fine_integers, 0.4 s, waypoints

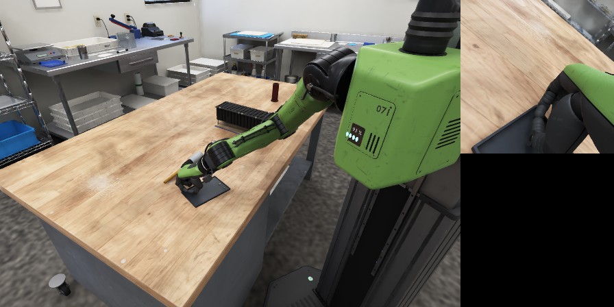R 387 -407 2, 7 -8 -99, 67 -73 11, 0, tips 18 38 105, 20 52 107, 6 43 68, -10 41 61. Base. Camera 536 280 606, -35 -77 -54, -91 42 0
38710,-40684,191,28373,11001,640,0,1780,3848,10547,1956,5152,10732,644,4337,6830,-976,4050,6077,0,0,0

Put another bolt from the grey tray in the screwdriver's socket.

38185,-41109,1957,28846,9591,591,0,1782,4151,10436,2002,4863,10560,646,4442,6440,-975,4151,5787,-2,0,5
